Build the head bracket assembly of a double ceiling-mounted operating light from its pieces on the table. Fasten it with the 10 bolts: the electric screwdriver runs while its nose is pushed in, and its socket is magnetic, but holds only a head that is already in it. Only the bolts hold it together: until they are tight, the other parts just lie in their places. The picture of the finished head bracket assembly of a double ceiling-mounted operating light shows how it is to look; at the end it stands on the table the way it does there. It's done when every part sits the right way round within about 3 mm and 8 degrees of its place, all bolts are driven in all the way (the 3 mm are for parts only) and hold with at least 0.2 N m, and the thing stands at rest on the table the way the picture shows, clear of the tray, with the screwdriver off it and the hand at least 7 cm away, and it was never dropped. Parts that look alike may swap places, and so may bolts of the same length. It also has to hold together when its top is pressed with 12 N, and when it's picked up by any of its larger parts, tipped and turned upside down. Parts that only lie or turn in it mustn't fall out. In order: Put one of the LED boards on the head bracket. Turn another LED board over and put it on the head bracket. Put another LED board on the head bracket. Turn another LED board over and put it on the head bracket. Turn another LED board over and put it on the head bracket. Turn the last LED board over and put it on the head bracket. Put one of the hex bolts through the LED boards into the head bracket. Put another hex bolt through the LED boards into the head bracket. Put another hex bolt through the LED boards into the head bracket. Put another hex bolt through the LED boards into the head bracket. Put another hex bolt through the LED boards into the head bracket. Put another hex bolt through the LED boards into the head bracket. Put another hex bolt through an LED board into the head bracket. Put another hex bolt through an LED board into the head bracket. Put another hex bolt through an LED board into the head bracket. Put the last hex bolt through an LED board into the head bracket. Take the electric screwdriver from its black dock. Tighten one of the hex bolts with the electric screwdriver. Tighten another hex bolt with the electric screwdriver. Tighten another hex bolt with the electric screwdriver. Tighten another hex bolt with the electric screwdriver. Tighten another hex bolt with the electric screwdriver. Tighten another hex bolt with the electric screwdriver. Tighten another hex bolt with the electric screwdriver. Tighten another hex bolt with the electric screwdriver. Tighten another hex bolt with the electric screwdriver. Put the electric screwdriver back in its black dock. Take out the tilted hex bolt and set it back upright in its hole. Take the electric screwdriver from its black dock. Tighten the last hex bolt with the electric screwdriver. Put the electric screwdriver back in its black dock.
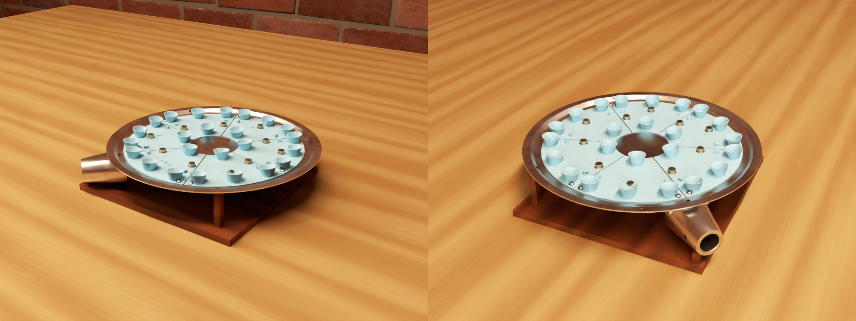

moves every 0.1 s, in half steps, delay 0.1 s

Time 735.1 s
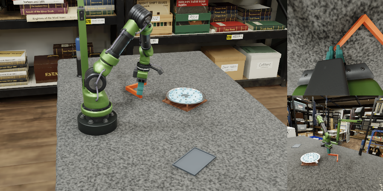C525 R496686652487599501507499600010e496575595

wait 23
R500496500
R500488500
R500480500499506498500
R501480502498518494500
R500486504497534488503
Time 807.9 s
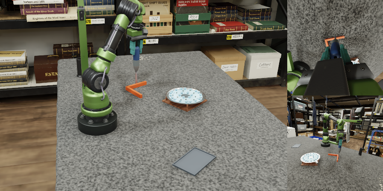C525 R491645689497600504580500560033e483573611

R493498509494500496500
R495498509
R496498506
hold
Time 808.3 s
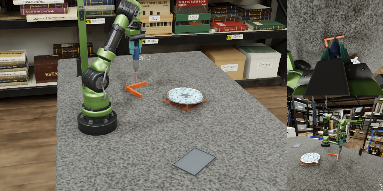C525 R490645691500600500580500560034e482574615

hold
hold
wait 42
R495500504
R491504510
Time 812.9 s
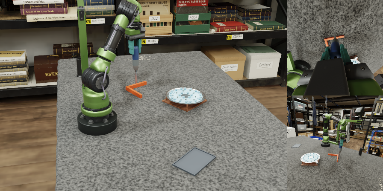C525 R489645691500600500580500560034e482574615

R491504510
R494502507
hold
hold
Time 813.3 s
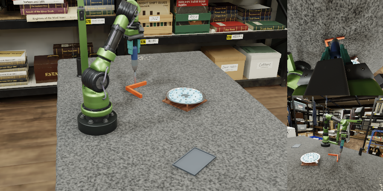C525 R488646693501600499580500560034e482575617

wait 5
R499504503
R499508503
R500510500
R500510500
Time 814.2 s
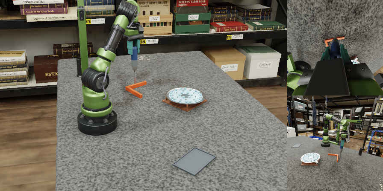C525 R488646693501600499580500560034e482575617

hold
R503508501
hold
hold
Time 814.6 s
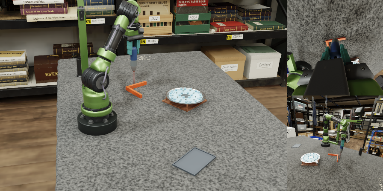C525 R487647693499600499580502560034e483575617

R506508500
hold
hold
hold
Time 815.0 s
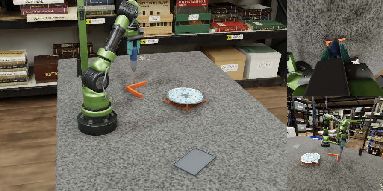C525 R487647693498600500580501560034e483575617

hold
Re482492503
hold
hold
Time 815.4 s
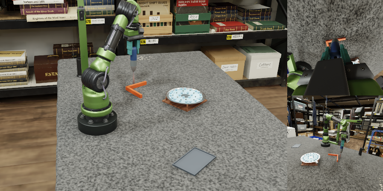C525 R487647693498600500580502560034e481575617

hold
hold
hold
hold
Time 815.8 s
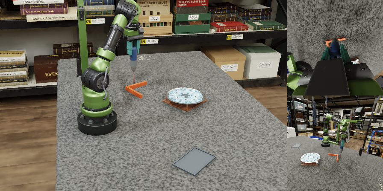C525 R487647693498600500580502560034e481574617

hold
hold
hold
hold
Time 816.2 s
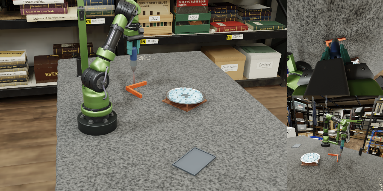C525 R487647693498600500580502560034e481574617

hold
hold
hold
hold
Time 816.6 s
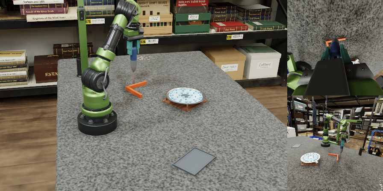C525 R487647693498600500580502560034e481574617

hold
hold
hold
hold
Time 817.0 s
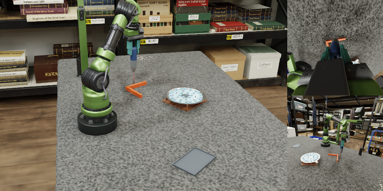C525 R487647693498600500580502560034e481574617

hold
hold
hold
hold
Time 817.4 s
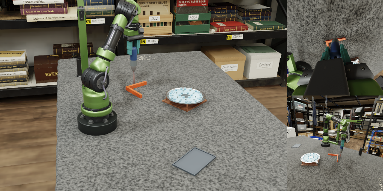C525 R487647693498600500580502560034e481574617

hold
hold
hold
hold
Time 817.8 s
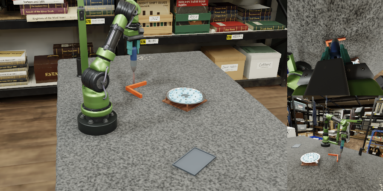C525 R487647693498600500580502560034e481574617

hold
hold
hold
hold
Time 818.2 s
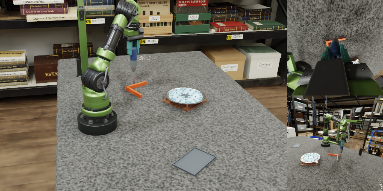C525 R487647693498600500580502560034e481574617

hold
hold
hold
hold
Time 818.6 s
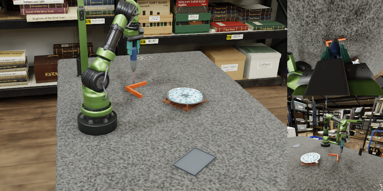C525 R487647693498600500580502560034e481574617

hold
hold
hold
hold
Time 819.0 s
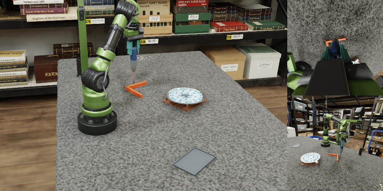C525 R487647693498600500580502560034e481574617

hold
hold
hold
R506506500
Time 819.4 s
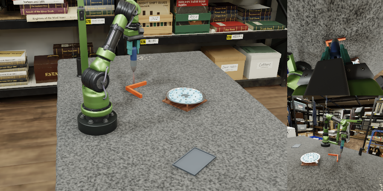C525 R487647693498600500580502560034e481574617

R506502500
R506496500
R506490500
R506486500
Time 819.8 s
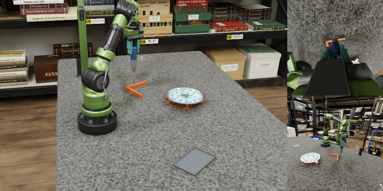C525 R487646693499600500580501560034e480574617

R502478499
R500476500
R500484500
hold
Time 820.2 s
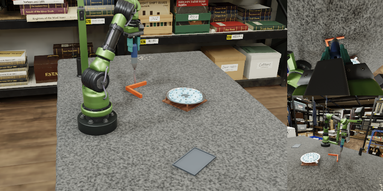C525 R488642693500600500580500560034e479574617

hold
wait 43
R500500500
R500506500
R500510500
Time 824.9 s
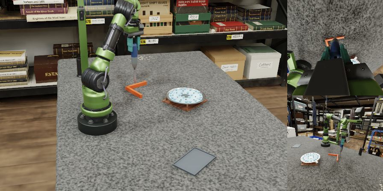C525 R488642693501600500580500560034e479573617

R500510500
R500508500
R500506500
hold
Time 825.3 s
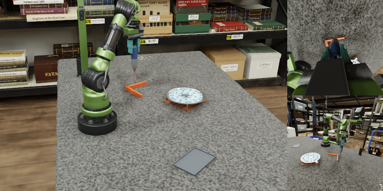C525 R488645693501600500580500560034e480574617

R500500500
hold
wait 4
Re486494501
hold
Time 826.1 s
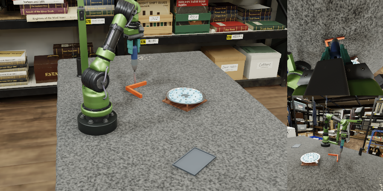C525 R488645693500600500580500560034e480574617

hold
hold
R500500500
hold
R500500500
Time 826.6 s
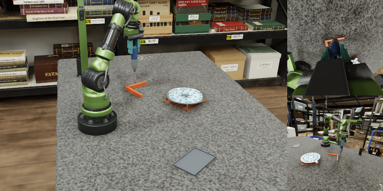C525 R488645693500600500580500560034e478573617

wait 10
R500500500
hold
R500502500
hold
hold
hold
hold
hold
hold
Re490496502
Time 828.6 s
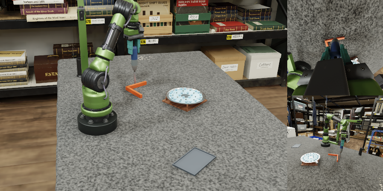C525 R488646693500600500580500560034e478573617

hold
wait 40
R500496500
R500486500
R500474500
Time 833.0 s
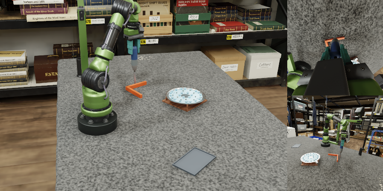C525 R488646693500600500580500560034e477573618

R501466502
R504460500
R511450496500504500500
R528442489500514500500
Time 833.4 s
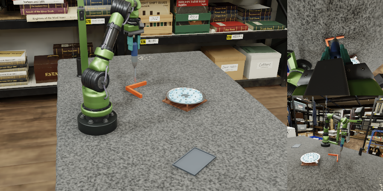C525 R488639693500600500580500560034e476572617

R554438479502526499500
R576444470503536501500
R589456465503544501500
R594468461500546500500
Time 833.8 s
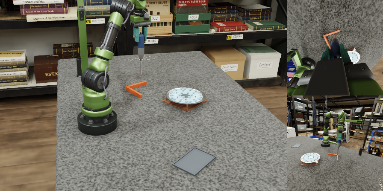C525 R499627689500600501589500545034e477571614

R595478458500546500500
R594484456502548499500
R594488454502548499500
R595492452502546499500
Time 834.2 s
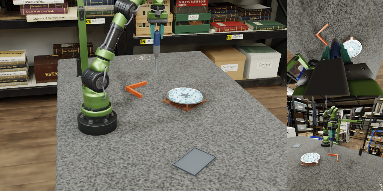C525 R519622680500600502599500511034e481572611

R594496450502546499500
R593500448502548499500
R593506446500548500500
R588518446500546500500
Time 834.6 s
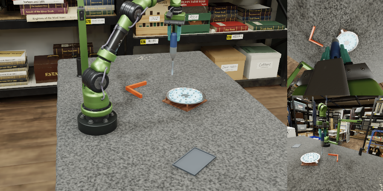C525 R540621669501600503597500475034e488575610

R578536452501540497500
R558546462501530497500
R531546479500516500500
R512532491500506500500
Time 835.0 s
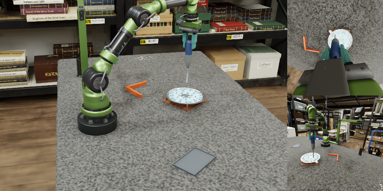C525 R557628659502600503585500448034e495579608

R502516499
hold
hold
hold
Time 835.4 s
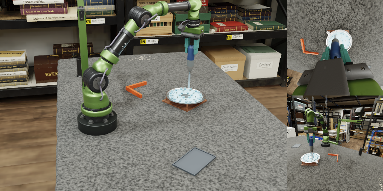C525 R558633658502600503584500445034e496579607

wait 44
R499498498
R503500490
R507504484499500498500
R505504485
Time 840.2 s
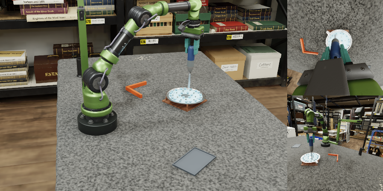C525 R558633656502600503584500446034e496579607

R503502490
R502500495502500499500
hold
hold
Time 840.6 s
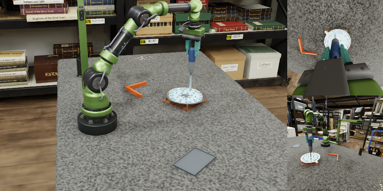C525 R559634654503600504584499446034e495578605

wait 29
R500500500
hold
hold
hold
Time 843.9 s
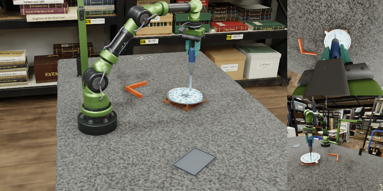C525 R559634655503600504584499446034e495578605

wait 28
R500500500
R500502500
R499504498
R499504498
hold
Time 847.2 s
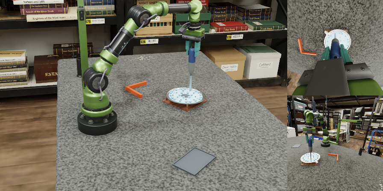C525 R559635654503600504584499446034e495578605

hold
hold
hold
R500500500501500502500
hold
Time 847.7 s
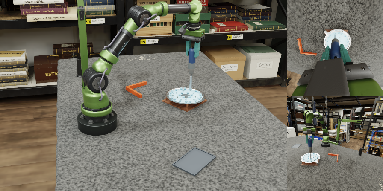C525 R559635654504600504584499446034e495577605

hold
R500500500
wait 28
R499502503
R499502503500500500500
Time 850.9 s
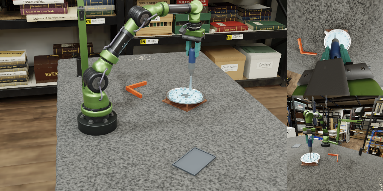C525 R559635654503600504584499446034e496578605

R499502503
hold
hold
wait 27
R499502503500500500500
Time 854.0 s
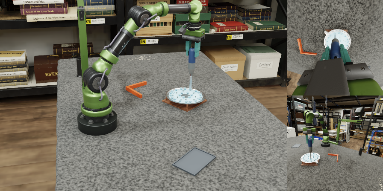C525 R559635655503600503584499446034e495578605

hold
R499502503
hold
hold
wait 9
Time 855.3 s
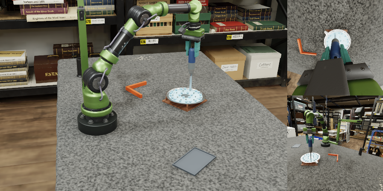C525 R559636655504600502584498446034e495578606

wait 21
R503502501501500502500
R503504503501500504500
R503504501
hold
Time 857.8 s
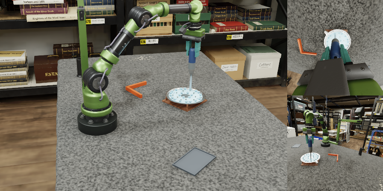C525 R560636655503600502584499445034e496579606

hold
hold
Re496500506
hold
hold
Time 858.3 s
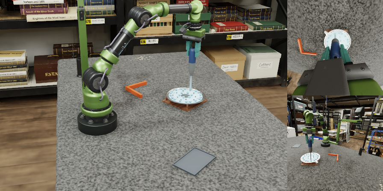C525 R560636655502600502584499445034e496579607

hold
hold
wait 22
R499502503500500500500
R500502504
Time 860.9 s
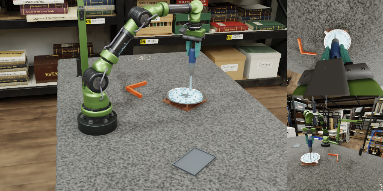C525 R560636655502600502584499445034e496579607

hold
hold
hold
hold
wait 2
